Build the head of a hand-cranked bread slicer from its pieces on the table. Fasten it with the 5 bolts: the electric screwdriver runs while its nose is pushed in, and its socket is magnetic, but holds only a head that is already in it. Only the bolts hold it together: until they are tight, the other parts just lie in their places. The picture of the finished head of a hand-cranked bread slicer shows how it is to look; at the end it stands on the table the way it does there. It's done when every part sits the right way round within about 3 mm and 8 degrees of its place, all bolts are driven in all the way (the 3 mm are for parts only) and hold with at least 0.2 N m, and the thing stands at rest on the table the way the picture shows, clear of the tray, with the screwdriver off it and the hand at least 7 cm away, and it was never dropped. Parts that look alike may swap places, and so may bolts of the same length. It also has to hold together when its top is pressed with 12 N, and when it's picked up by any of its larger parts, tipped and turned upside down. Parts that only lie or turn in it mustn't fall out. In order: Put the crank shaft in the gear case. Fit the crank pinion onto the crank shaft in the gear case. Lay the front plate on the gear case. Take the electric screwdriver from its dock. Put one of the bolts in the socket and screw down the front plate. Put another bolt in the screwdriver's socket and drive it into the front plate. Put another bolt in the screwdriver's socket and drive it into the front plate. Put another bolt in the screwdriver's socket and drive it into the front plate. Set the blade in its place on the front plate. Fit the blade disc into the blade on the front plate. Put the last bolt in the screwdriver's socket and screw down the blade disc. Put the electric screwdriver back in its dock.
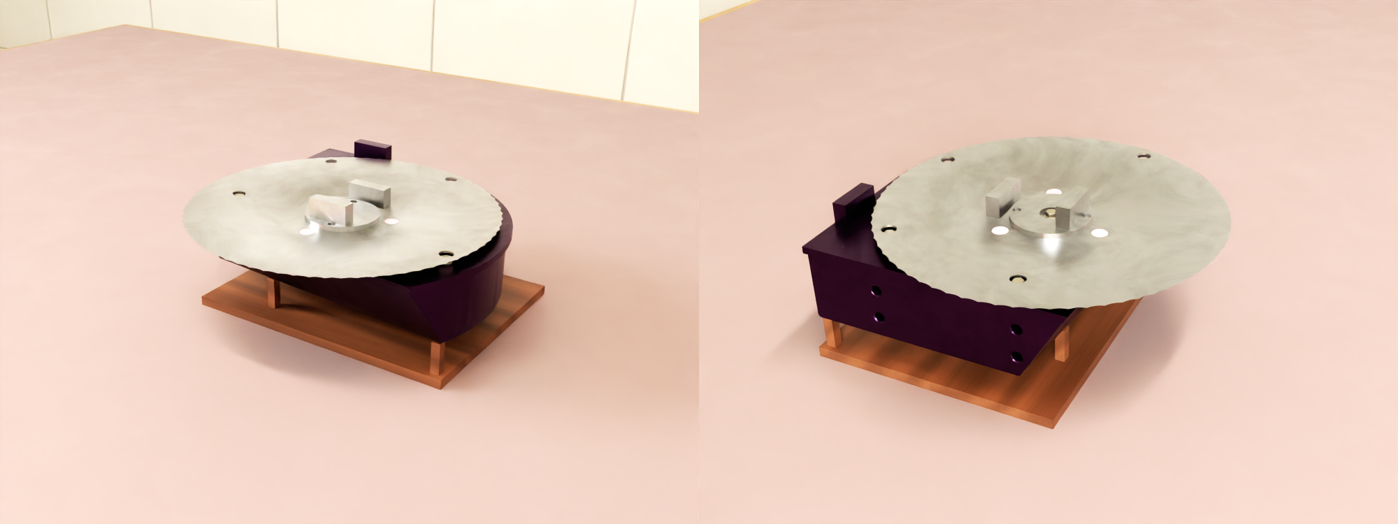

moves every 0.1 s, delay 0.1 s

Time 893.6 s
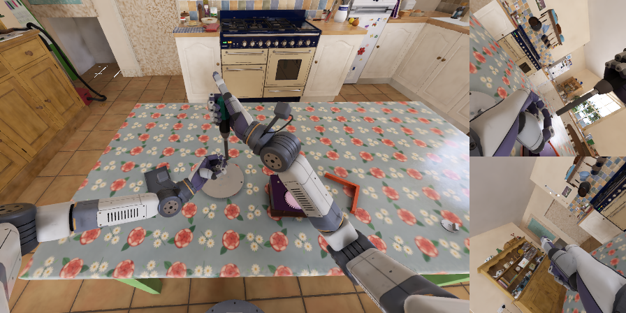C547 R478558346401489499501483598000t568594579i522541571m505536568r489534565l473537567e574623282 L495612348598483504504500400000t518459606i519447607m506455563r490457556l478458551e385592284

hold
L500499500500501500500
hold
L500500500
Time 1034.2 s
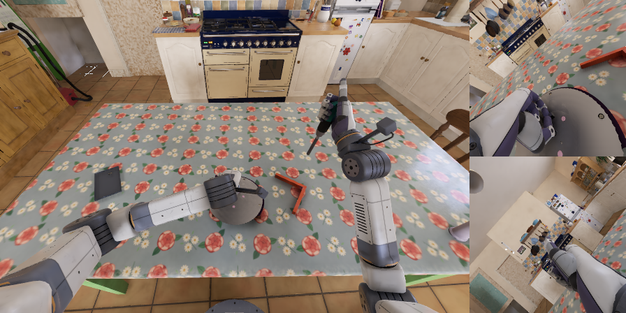C547 R555565368425487564566483573000t559598578i523539566m506530564r490528564l473535573e585631257 L500642339504600506489507401000t519459604i519444607m507455563r490457556l477458551e416612291

Ri500500497r499503495 L500503499499499500500
Rt498501499i500500497m500504496 L500504499499498500500
Ri500500497
Ri500501497r500503495 L501504499499501501500
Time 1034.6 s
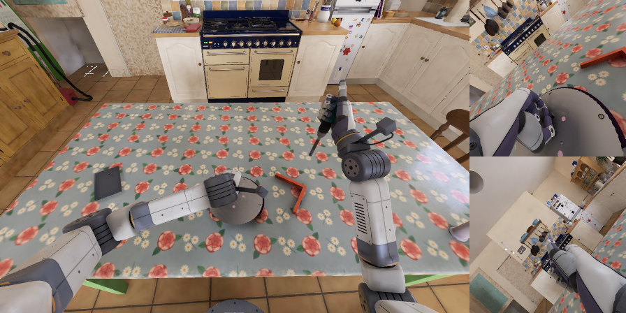C547 R556565368425487565566483573000t555599578i522539563m505532559r489531558l473536567e585631257 L500642339505600505489506401000t519459605i519444607m507455563r490457556l478458551e416612291

Ri500501497
Ri500501497 L501504499500501500500
Ri500501497
hold
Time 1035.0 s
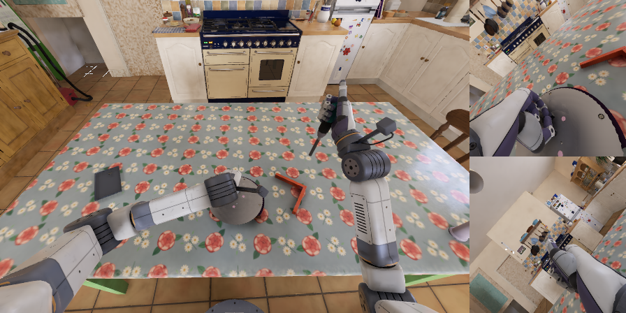C547 R556565368425487565566483573000t555600578i522538561m505532558r489530557l473536567e585631257 L500642339504600505489506401000t519459605i519444607m507455563r490457556l478458551e416612291

hold
hold
hold
hold
hold
hold
hold
hold
hold
hold
hold
hold
hold
hold
hold
hold
Li504520486
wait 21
Li504520485
hold
Lt502482488
hold
hold
hold
Rr499503494
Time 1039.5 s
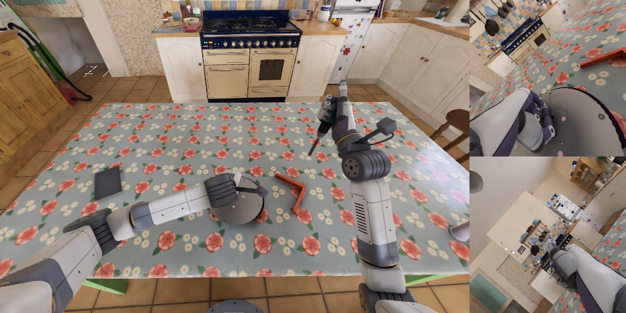C547 R556566368425487565566483573000t554600578i522538561m505532559r489530558l473537572e585631257 L500642339504600505489506401000t519459605i519445607m507455563r490457556l477458551e416612291

hold
Lt502481488
Rr500502496
hold
hold
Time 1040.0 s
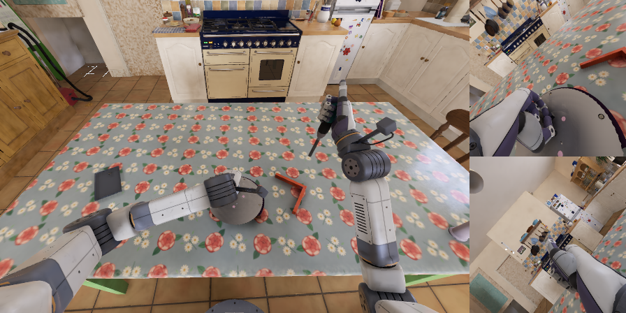C547 R556565368425487565566483573000t554600578i522538560m505534557r488531555l473536566e585631258 L500642339504600505489506401000t519459605i519445607m507455563r490457556l478458551e416612291

hold
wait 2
Lt501490494i502511493
Lt500500499i500501500l501500500
Lt500502500i500498500l501500500
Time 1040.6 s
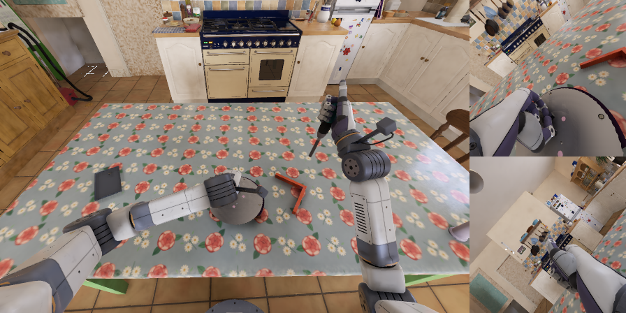C547 R556565368425487564566483573000t554600578i522538560m505534557r489531554l473536565e585631258 L500642339504600505489506401000t519459605i519445607m507455563r490457556l477458551e416612291

Lt500504501i500496500l501500500
Ri500501497 L500502500t500510501i499492500m500501503r500501503l500501502
Rr500501497 Lt499510502i498490501m500501506r500501504l500502504
Ri500502499 Lt499507501i498490501r500503505l501503504
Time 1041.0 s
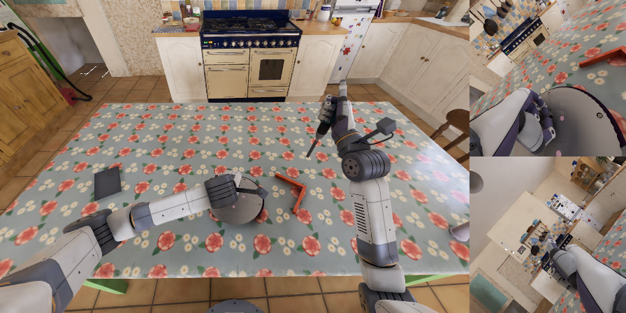C547 R556565368425487564566483573000t554600578i522539559m505535557r488532552l473536565e585631257 L500643339504600505488505401000t519463605i519442606m507456563r490458556l478458551e416612290

Rr500501497 Lt499503501i498493501m500500506r500502506l501502505
Li499495501m500500506r500501506l501501504
Ri500502499r500501497 Ll500500504
Lt500499500i500500501
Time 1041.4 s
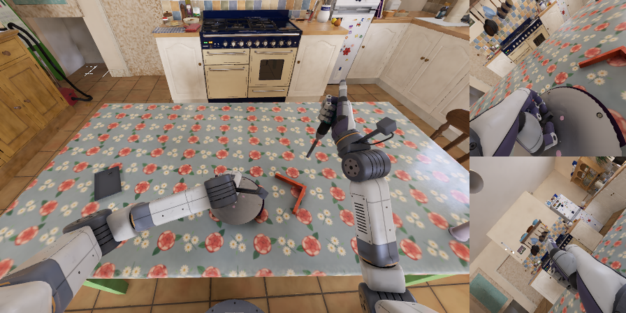C547 R556565368425487565566483573000t554600578i522540559m505535556r489531551l473536565e585631257 L500643339504600505488506401010t518470606i517433607m507457571r490460563l479461557e416612290

Lt500496498i500504499m500500499r500499499l500499499
L500497500t501492497i501507498m500500497r500500497l501500497
L500493499t501491496i502509497r500500497l501499497
Rl500500497 L500486500t501494498i501506499m500500497r500500497l501499497
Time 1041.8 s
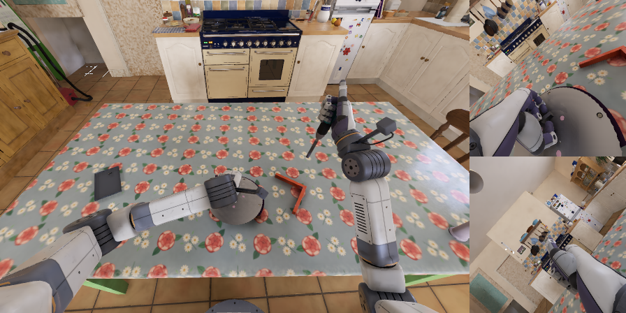C547 R556566368425487565566483573000t554600578i523540558m505535556r489531551l473536565e585631257 L500642339504600505489505401005t518467605i518436606m507457572r490459564l479461558e416612290

L500482500t499507503i499497503m499500502r500500502l500500502
L500482500m499500504r500500502l500501503
Rm500502499 L500484499m500501503
L500489499m500500502r500500502l500500502
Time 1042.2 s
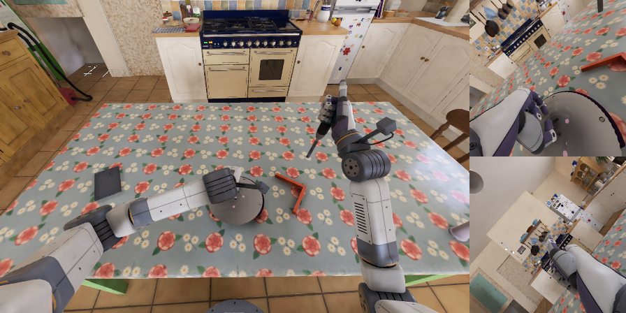C547 R556565368425487565566483573000t554600578i523540558m505535556r489531551l473535564e585631257 L500636339504600505488505401005t518467606i518437607m506457572r490460564l479461558e417610292

L500495499r500500502
hold
hold
hold
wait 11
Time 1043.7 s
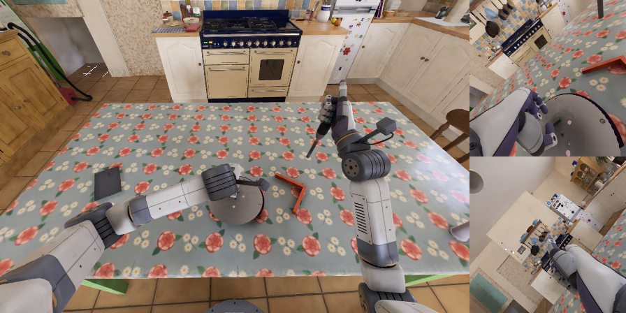C547 R556566368425487565566483573000t554600578i523540558m505535556r489531551l473535564e585631257 L500633338504600505488505401009t517470607i518436608m506457574r490460566l479461560e417610293

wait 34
R504505499499500499500
R510514499499500498500
R517524499498500497500
R523530499498500496500
R525533499497500495500
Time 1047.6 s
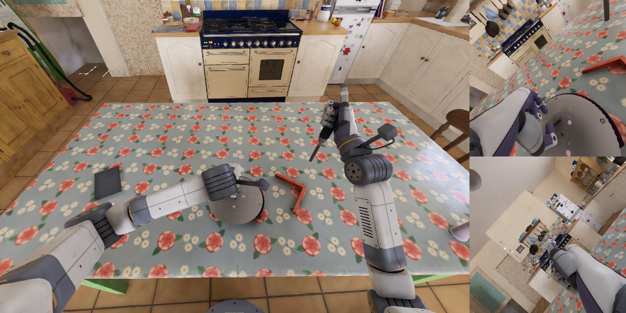C547 R559571368425489565566483574000t554600578i523540558m505535556r489531551l473535564e590630253 L500633338504600505488505401009t517470607i518436608m506457574r490460566l479461560e417610293

R523533499497500495500
R520531499498500496500
R517530499
R514528500499500499500
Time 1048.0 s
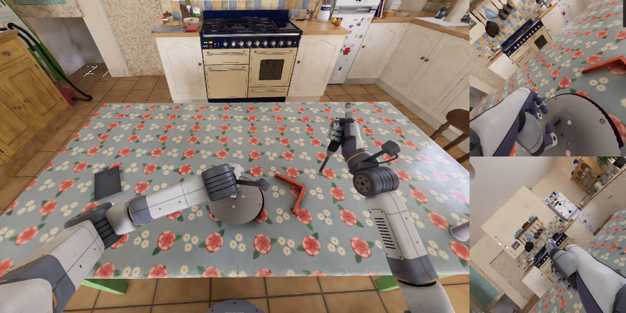C547 R569585368424496565564482574000t554600578i523540558m505535556r489531551l473535564e602625244 L500633338504600505488505401009t517470607i518436608m506457574r490460566l479461560e417610293

R511526500499500499500
R509523500
R507520500
R504512500
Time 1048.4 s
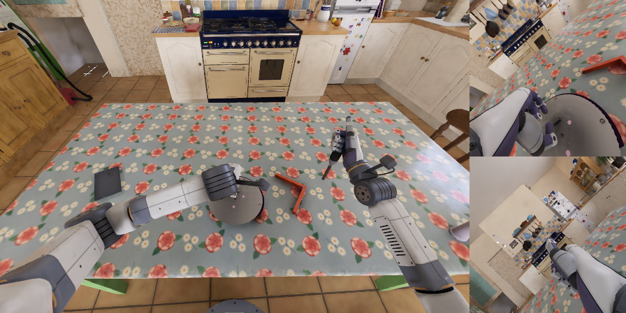C547 R574597368424497565564481574000t554600578i523540558m505535556r489531551l473535564e609621240 L500633338504600505488505401009t517470607i518436608m506457574r490460566l479461560e417610293

R502505499
R500500499
hold
hold
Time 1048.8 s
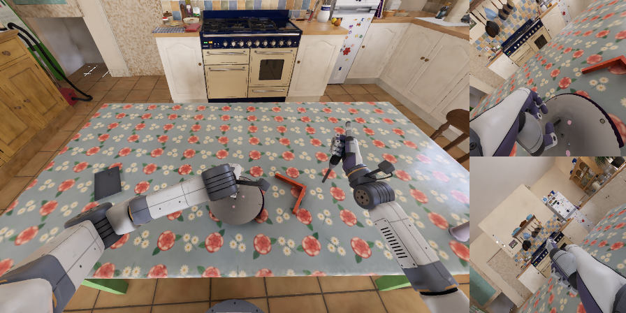C547 R575600368424497565564481574000t554600578i523540558m505535556r489531551l473535564e610619239 L500633338504600505488505401009t517470607i518436608m506457574r490460566l479461560e417610293

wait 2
R500501500
R499503500
R499505500
R499506499
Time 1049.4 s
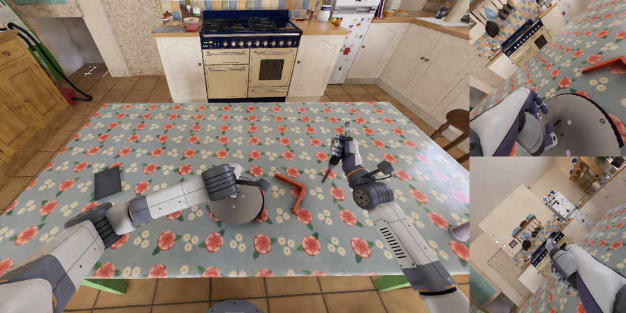C547 R575601368424497565564481574000t554600578i523540558m505535556r489531551l473535564e610620239 L500633338504600505488505401009t517470607i518436608m506457574r490460566l479461560e417610293

R500506499
R500505499
R500505500
R500506500
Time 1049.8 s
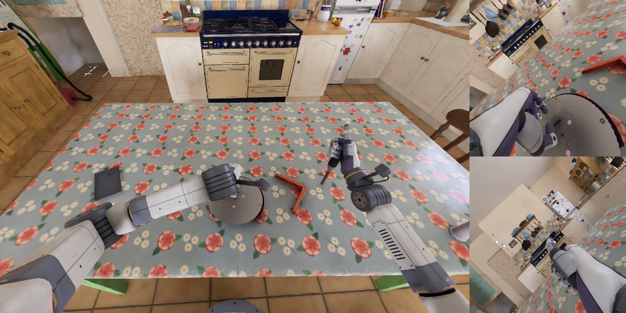C547 R575603367424497565564481574000t554600578i523540558m505535556r489531551l473535564e610620239 L500633338504600505488505401009t517470607i518436608m506457574r490460566l479461560e417610293

R500505499
R500505499
R500505499
R500504500
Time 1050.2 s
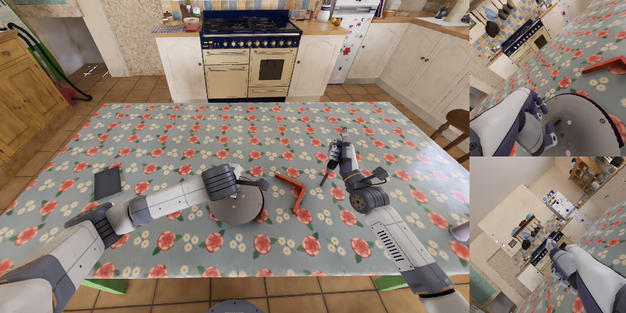C547 R575606367424497565564481574000t554600578i523540558m505535556r489531551l473535564e610619238 L500633338504600505488505401009t517470607i518436608m506457574r490460566l479461560e417610293

R500504500
R500499500
hold
hold
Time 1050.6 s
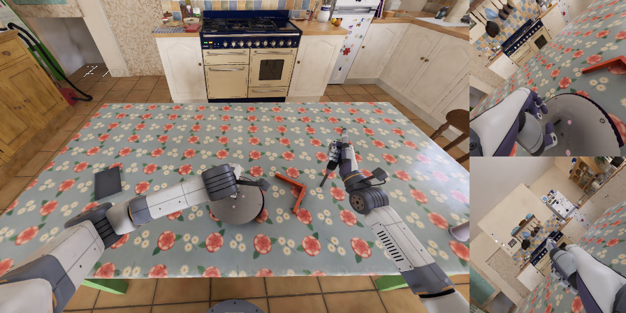C547 R575607367424497565564481574000t554600578i523540558m505535556r489531551l473535564e611619238 L500633338504600505488505401009t517470607i518436608m506457574r490460566l479461560e417610293

hold
hold
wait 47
R501500501
R503500503499500501500
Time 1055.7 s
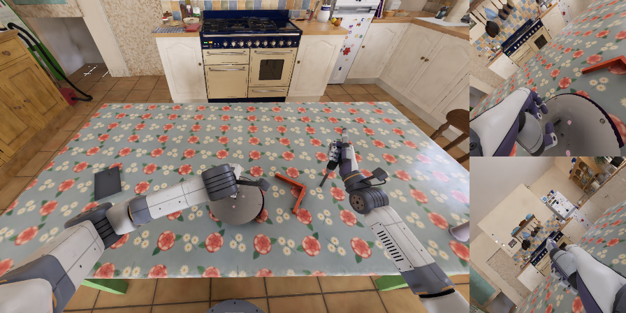C547 R575607367424497565564481574000t554600578i523540558m505535556r489531551l473535564e611619238 L500633338504600505488505401009t517470607i518436608m506457574r490460566l479461560e417610293

R505500503499500502500
R505500502498500503500
R505500502498500503500
R505499502499500503500
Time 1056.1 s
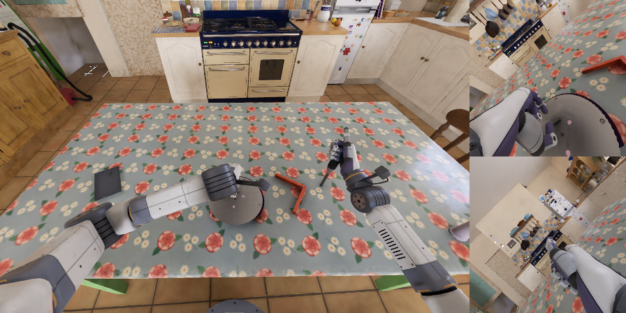C547 R577606368424495565565485575000t554600578i523540558m505535556r489531551l473535564e612618239 L500633338504600505488505401009t517470607i518436608m506457574r490460566l479461560e417610293

R505500502499500503500
R505500502499500503500
R504500501
hold
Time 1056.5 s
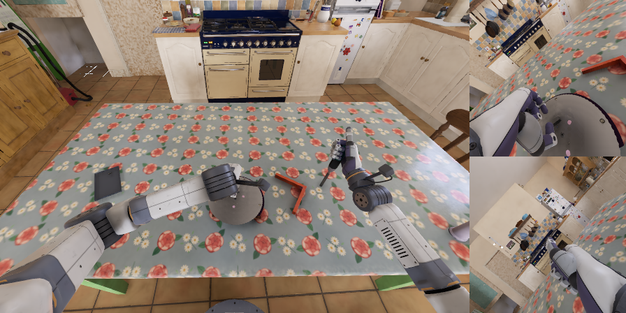C547 R579606369424493565565489575000t554600578i523540558m505535556r489531551l473535564e613617240 L500633338504600505488505401009t517470607i518436608m506457574r490460566l479461560e417610293

hold
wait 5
Ri500501497m500501496r500501497
R500501500500500501500t501500500i500502499m500502499r500502500
Rt505498501i500503504m500506508r500506509l499504498
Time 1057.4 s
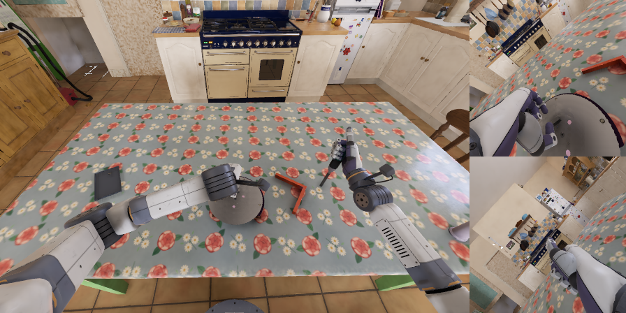C547 R580606369424493565566489575000t555600578i523540557m505535555r489531550l473535564e613617240 L500633338504600505488505401009t517470607i518436608m506457574r490460566l479461560e417610293

Rt508497502i500510517m500514522r499513521l499507501
Rt508496502i500511517m500516522r499515521l498510501
Ri500511514m499515517r499515515l498508499
Ri500506505m499508505r499512507l499506495
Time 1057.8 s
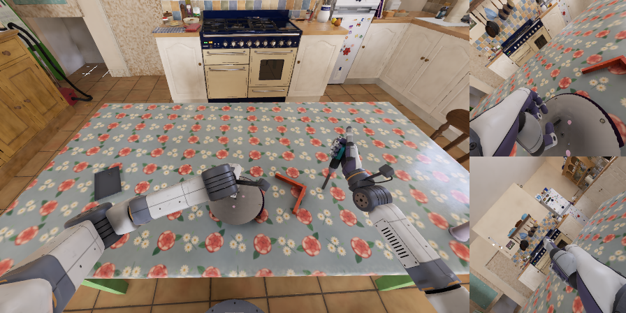C547 R580607369424492565566490575000t563597579i523549574m506548577r488541571l472543569e613617240 L500633338504600505488505401009t517470607i518436608m506457574r490460566l479461560e417610293

Rt501499500i500508508m500510508r500512507l499506497
Rm501509507r500511506l499505498
Ri500503506m500510510r500512509l499506500
Rm500504505r500509507l499505500
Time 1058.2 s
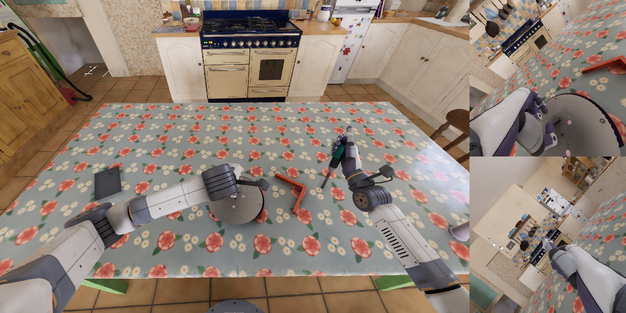C547 R580606369425492565566489575000t564596580i523558582m505560587r488555580l471549571e613617240 L500633338504600505488505401009t517470607i518436608m506457574r490460566l479461560e417610293

Ri500500503m500499503r499505507l499504501
Ri500501504m500497502r500498504l499503502
Ri500502504m500498502r500495502l500503502
Rm500499502l500501501
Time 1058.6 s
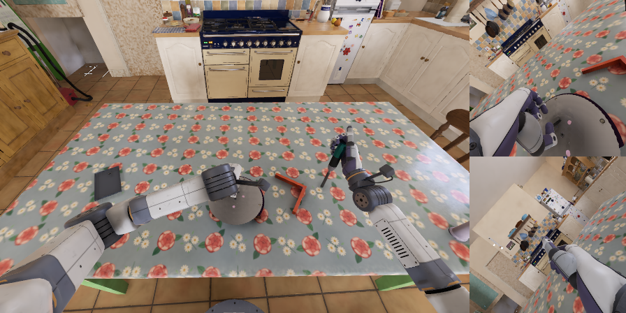C547 R580606369425492565566489575000t564595580i523558587m505560592r487559588l470554575e613617240 L500633338504600505488505401009t517470607i518436608m506457574r490460566l479461560e417610293

Rl500501501
Rl500499501
Rl500500501
Rl501499500
Rl501499500
Rl501498500
